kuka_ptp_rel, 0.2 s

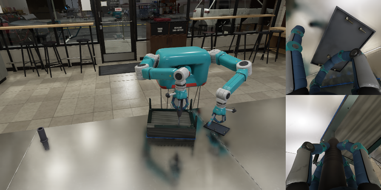R joints 87 43 -63 71 90 -99 -106, 562 -195 219, 0 2 -100, -88 47 1, 25, tips 0 -19 122, 19 0 122, 0 20 122, -19 0 122. L joints 87 33 -94 79 -86 66 82, 512 101 38, 2 -4 -100, 94 33 1, 0, tips 0 5 110, 75 0 122, 0 -6 110, -84 0 118. Torso joints 395. Base. Camera 1484 -544 793, -89 12 -45, 15 99 -3

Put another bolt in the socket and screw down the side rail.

R: GRIP(10.2)
R: SET_index({index_x 1.0, index_y 0.0, index_z 0.0})
L: PTP_REL {A1 -0.40, A2 1.57, A3 0.71, A4 2.28, A5 -0.85, A6 -1.83, A7 -6.72}
